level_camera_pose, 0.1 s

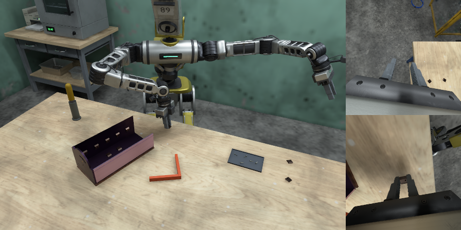R -23 789 1034, 12 99 -5, 48 -1 88, 19. L 706 563 963, 46 82 -34, -60 0 -80, 39. Base. Camera 824, 0 58 82, 100 -1 0
R494697508512599495548499588019 L677641491546582466440500420039 B500500500

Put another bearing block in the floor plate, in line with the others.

R490694504510599496565496576000
